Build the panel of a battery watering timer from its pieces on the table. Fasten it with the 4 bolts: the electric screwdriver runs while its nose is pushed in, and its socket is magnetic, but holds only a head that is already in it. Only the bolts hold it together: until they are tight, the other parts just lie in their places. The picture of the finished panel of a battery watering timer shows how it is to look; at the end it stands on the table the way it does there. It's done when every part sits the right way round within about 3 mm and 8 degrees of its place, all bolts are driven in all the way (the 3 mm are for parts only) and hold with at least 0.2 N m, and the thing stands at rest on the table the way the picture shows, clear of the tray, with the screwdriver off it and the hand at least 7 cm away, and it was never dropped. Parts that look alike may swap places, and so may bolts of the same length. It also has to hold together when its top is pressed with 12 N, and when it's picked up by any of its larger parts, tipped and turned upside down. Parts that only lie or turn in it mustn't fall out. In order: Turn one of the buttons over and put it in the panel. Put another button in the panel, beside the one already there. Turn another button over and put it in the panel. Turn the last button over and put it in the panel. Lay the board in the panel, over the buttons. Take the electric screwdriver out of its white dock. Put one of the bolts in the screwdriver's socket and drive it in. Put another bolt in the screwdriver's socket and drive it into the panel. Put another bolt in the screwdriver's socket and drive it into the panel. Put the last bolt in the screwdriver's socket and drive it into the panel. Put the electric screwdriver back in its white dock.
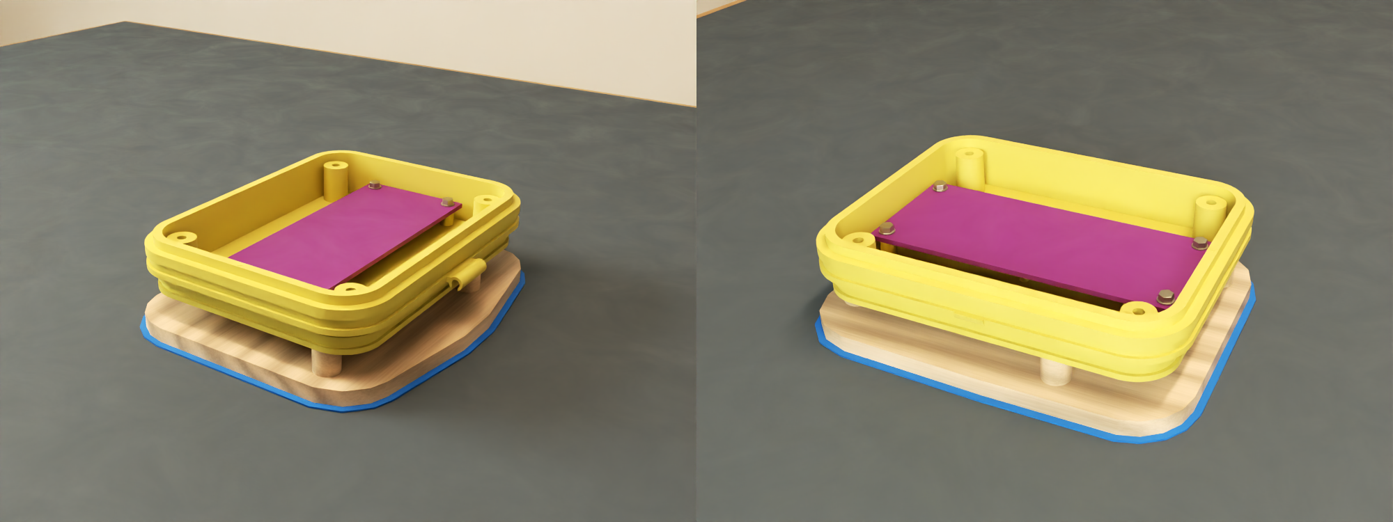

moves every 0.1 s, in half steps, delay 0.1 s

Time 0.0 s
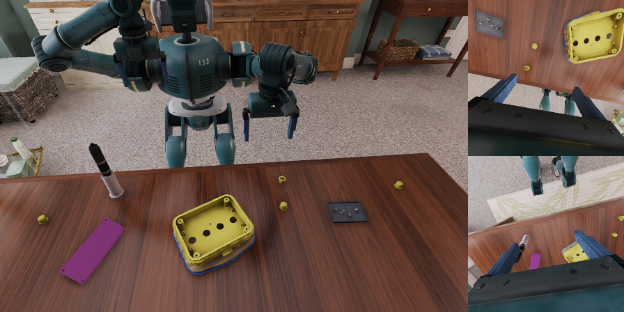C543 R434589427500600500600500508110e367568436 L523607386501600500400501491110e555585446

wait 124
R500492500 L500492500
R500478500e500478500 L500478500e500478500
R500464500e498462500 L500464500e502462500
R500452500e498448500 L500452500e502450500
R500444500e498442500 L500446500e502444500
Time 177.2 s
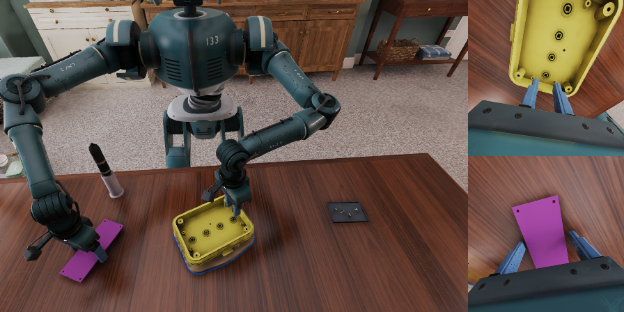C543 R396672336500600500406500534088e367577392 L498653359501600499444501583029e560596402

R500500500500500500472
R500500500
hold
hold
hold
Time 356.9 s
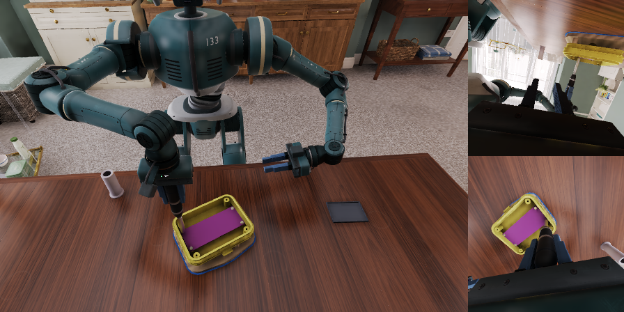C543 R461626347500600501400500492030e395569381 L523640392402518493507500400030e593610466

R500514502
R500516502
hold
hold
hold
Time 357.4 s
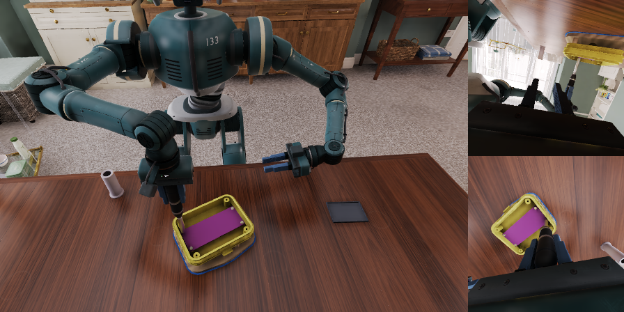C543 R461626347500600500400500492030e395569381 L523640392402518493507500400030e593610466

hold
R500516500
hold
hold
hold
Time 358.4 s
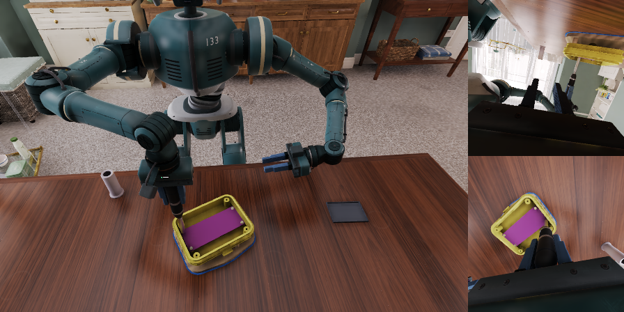C543 R461627347500600501400500492030e395569381 L523640392402518493507500400030e593610466

R500516502
hold
R500516500
R500518500
hold
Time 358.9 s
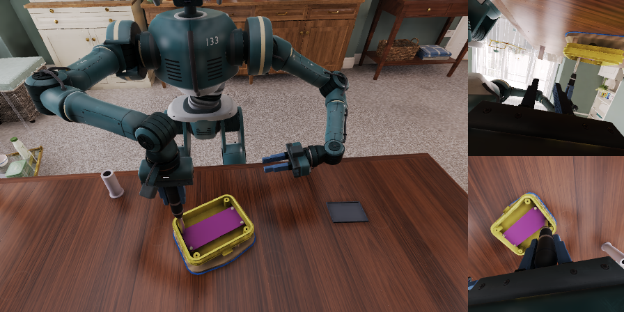C543 R461627347500600501400500492030e395570381 L523640392402518493507500400030e593610466

hold
R500516500
hold
hold
hold
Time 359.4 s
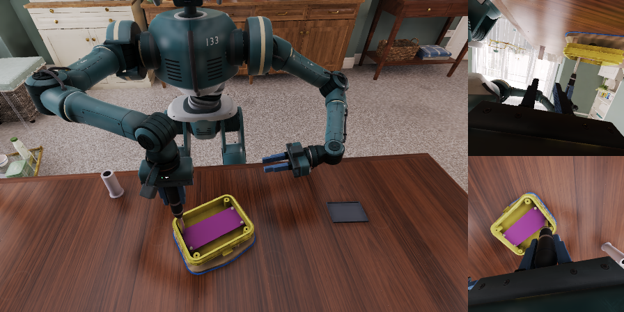C543 R461627347500600500400500492030e395570381 L523640392402518493507500400030e593610466

hold
Re496540500
hold
hold
R500512500
R500510500
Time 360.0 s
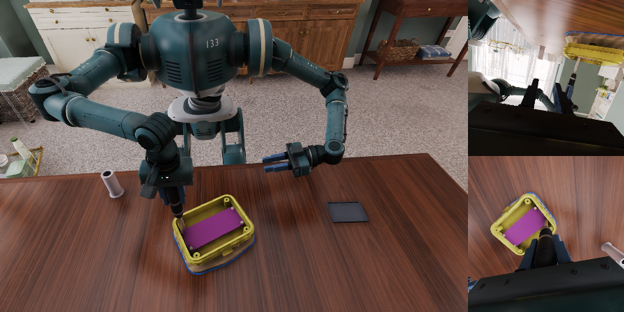C543 R461627347500600501400500492030e395574381 L523640392402518493507500400030e593610467

R500502500
R500494502
R500486502
R500474502
R500456502
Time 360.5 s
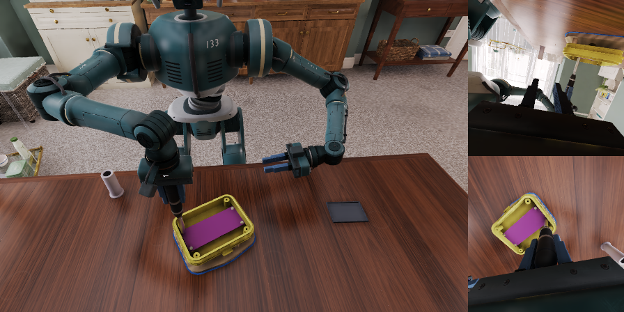C543 R461624347500600501400500492030e395572381 L523640392402518493507501400030e593611467

R500456500
R500468500
R500478500
hold
hold
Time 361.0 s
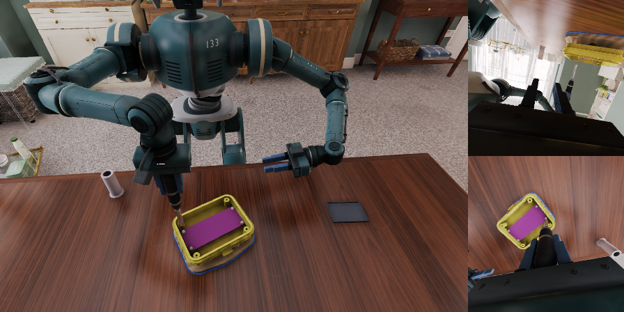C543 R461617348500600501400500492030e395569381 L523640392402518493507501400030e593610467

hold
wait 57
R498496500
R494492503
R483484511
R468476521
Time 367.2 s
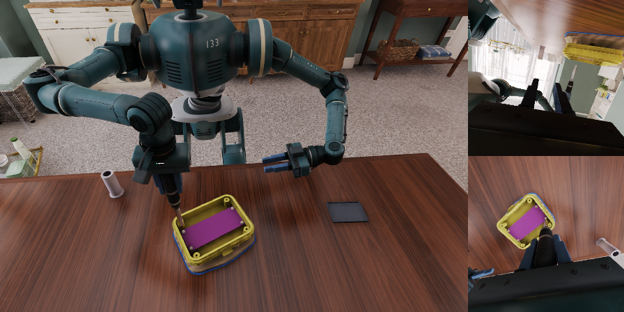C543 R460616348500600501400500492030e394568381 L523640392402518493507501400030e593611467

R451474532
R432478545
R421482554
R415484557
R413486559
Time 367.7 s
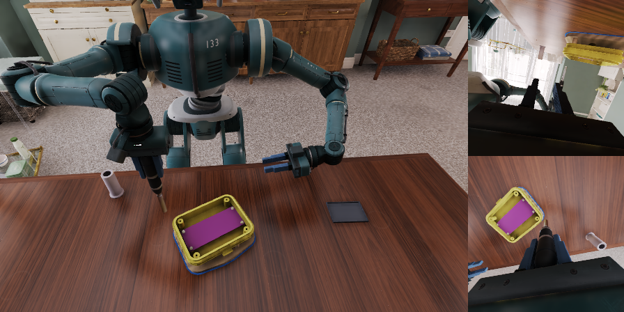C543 R444611359500600500400500492030e374567388 L523640392402518493507501400030e593611467

R413488561
R413488561
R413488559
R411488559500500502500
R409486561
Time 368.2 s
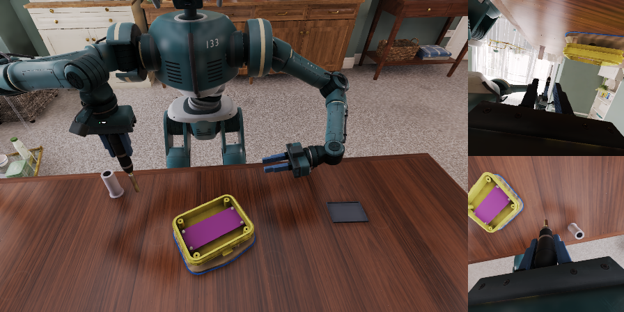C543 R421608374500600500400500492030e352568405 L523640392402518493507501400030e593611467

R411486559
R415488557
R423494552
R438502543
R455506530
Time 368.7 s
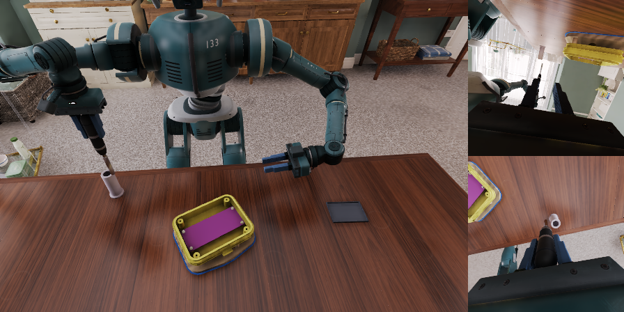C543 R400606389500600500400500492030e338571428 L523640392402518493507501400030e593611467

R472508518
R485504507
R496502502
hold
hold
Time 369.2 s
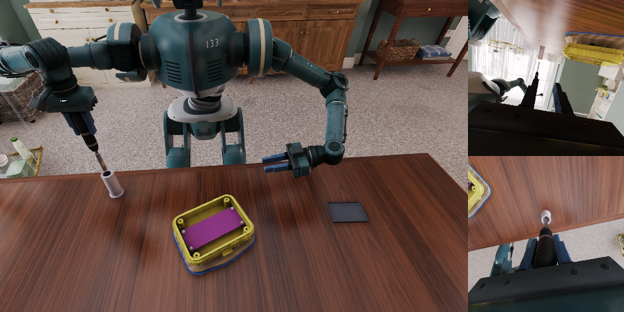C543 R394607392500600500400500492030e336572433 L523640392402518493507501400030e593611467

R500498500
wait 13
R500500500
R498508500
R498518500
R498534500
R498546500
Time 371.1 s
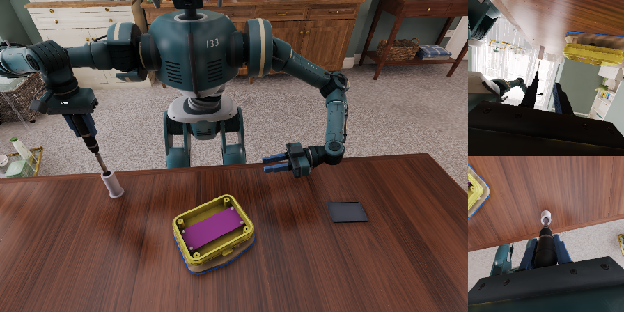C543 R394610392500600500400500492030e335573434 L523640392402518493507501400030e593611467

R498556500
R500560500
R500560500
R500554500
R500542500
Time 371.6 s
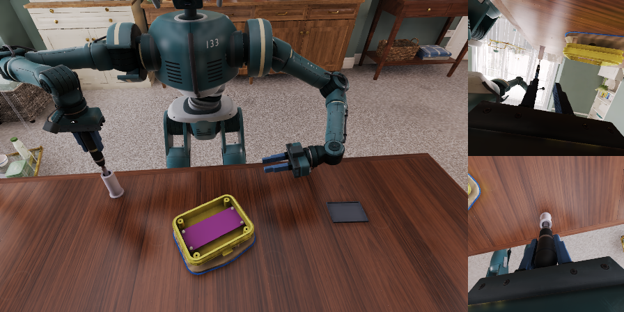C543 R394626392499600500400500492030e335576436 L523640392402518493507501400030e593611467

R500526500
R500510500
hold
hold
hold
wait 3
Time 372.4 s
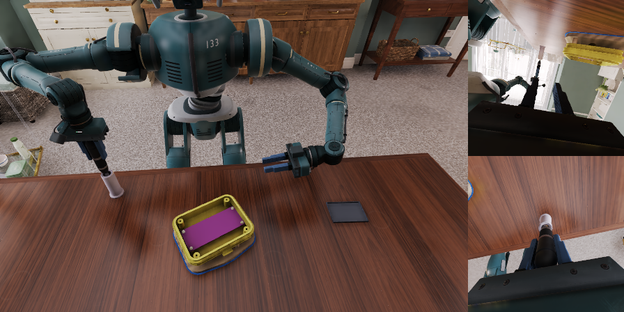C543 R394631392500600500400500492030e335577436 L523640392402518493507501400030e593611467

R500500500
R500502500
R500506500
R500508500
R502510502
R502510502
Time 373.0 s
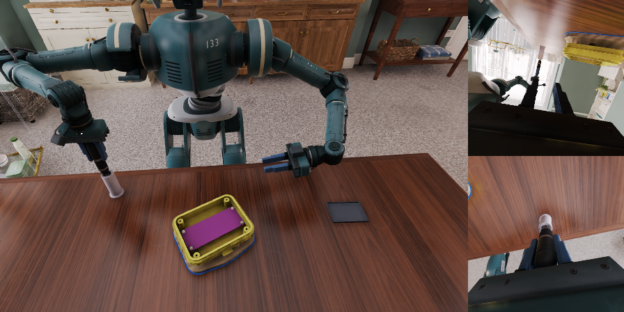C543 R394633392500600500400500492030e335577436 L523640392402518493507501400030e593611467

R500508500
R500508500
R500508500
R500508500
R500506500
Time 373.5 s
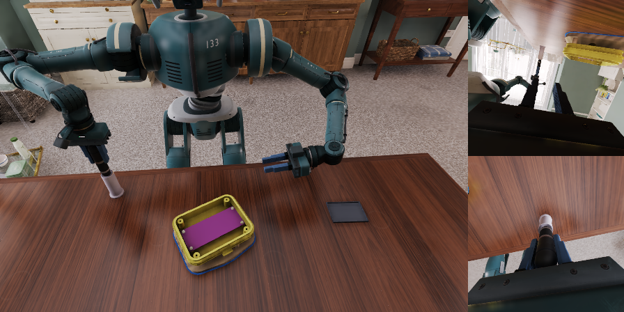C543 R394635392500600500400500492030e335578436 L523640392402518493507501400030e593611467

hold
hold
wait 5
R498502500500500500522
hold
hold
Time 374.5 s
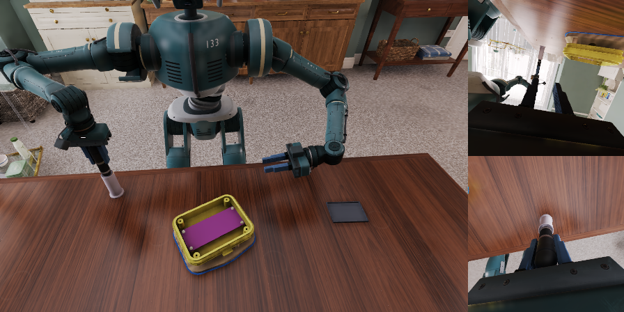C543 R394636392500600501400500492037e334578437 L523640392402518493507501400030e593611467

hold
hold
hold
R500496500
R500482500
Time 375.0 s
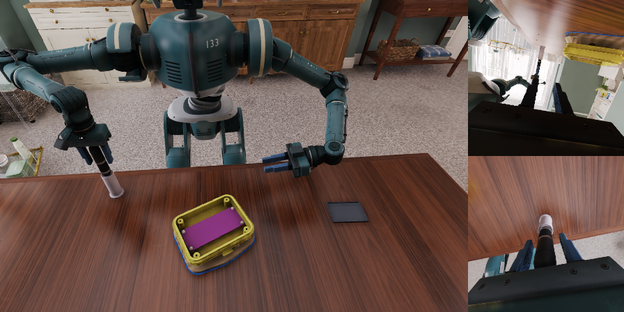C543 R394636392500600501400500492052e334578437 L523640392402518493507501400030e593611467

R500462500
R500438500
R500422500
R500416500e503480490
R500420500
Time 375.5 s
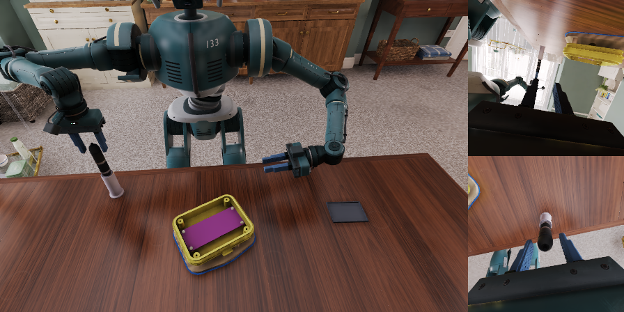C543 R394619392500600500400500492052e335575436 L523640392402518493507501400030e593610467

R500438500
R500462500
R500482500
hold
hold
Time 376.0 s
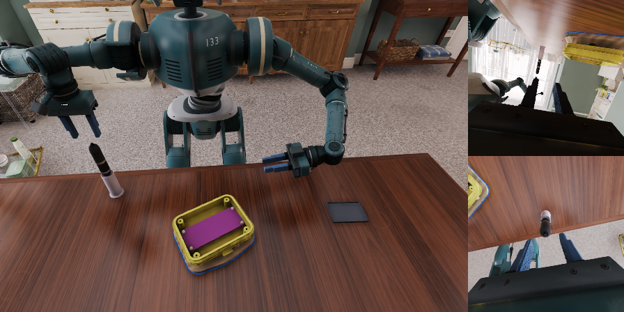C543 R394610392500600500400500492052e335573434 L523640392402518493507501400030e593610466

hold
hold
hold
hold
hold
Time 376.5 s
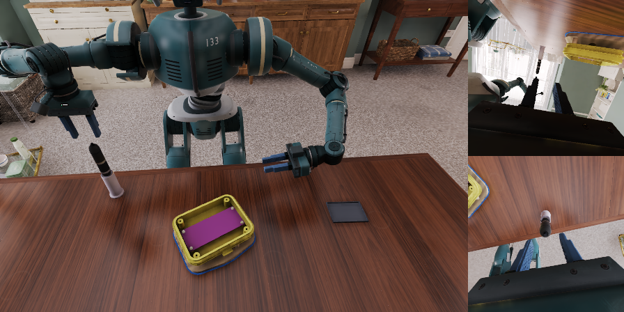C543 R394610392500600500400500492052e335573434 L523640392402518493507501400030e593610466

hold
hold
hold
hold
hold
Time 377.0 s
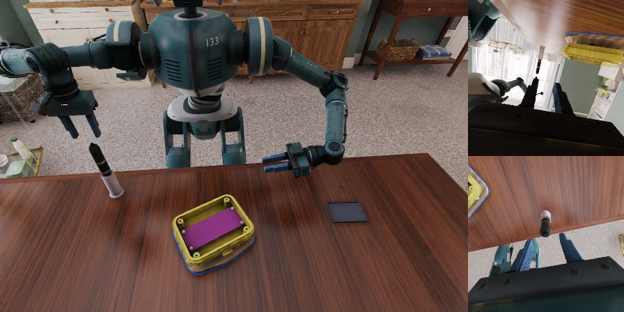C543 R394610392500600501400500492052e335573434 L523640392402518493507501400030e593610466

done
